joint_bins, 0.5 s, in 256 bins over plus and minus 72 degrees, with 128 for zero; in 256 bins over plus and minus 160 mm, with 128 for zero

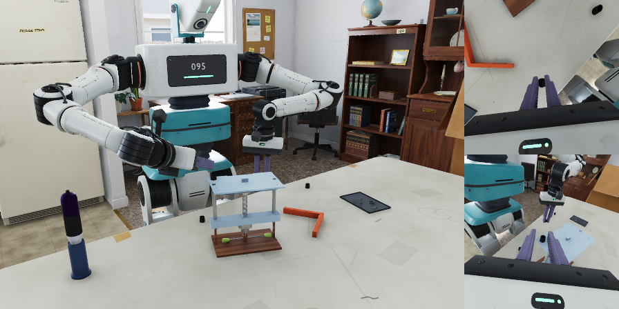R joints 77 41 -91 72 -30 88 -103, 416 -98 243, -52 75 -40, 82 57 1, 30. L joints 63 49 -90 133 -114 87 47, 274 164 86, -6 0 -100, -62 -79 4, 16. Torso joints 401. Base. Camera 1258 -416 542, -86 41 -29, 44 90 -2

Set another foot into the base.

162 137 117 164 87 118 160 61 128 160 148 142 124 83 104 0 128 128 128 128
